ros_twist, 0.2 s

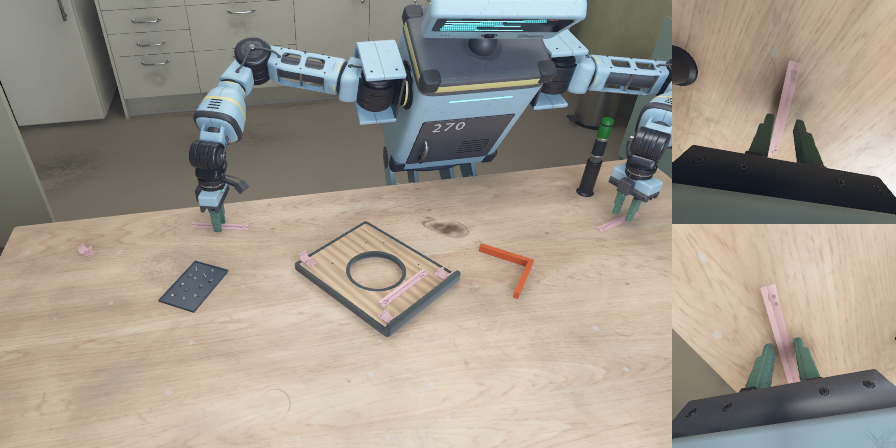R 187 -701 13, 1 0 -100, 96 -27 1, 28. L 375 360 33, 0 0 -100, 95 32 0, 28. Base. Camera 1377 -587 876, -79 13 -60, 18 98 -1

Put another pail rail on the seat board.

right_twist: {linear: {x: -0.015, y: 0.003, z: 0.010}, angular: {x: 0.00, y: 0.00, z: 0.00}}
right_gripper: {position: 0.028}
left_twist: {linear: {x: 0.000, y: 0.000, z: 0.000}, angular: {x: 0.00, y: 0.00, z: 0.00}}
left_gripper: {position: 0.028}
cmd_vel: {linear: {x: 0.000, y: 0.000}, angular: {z: 0.00}}
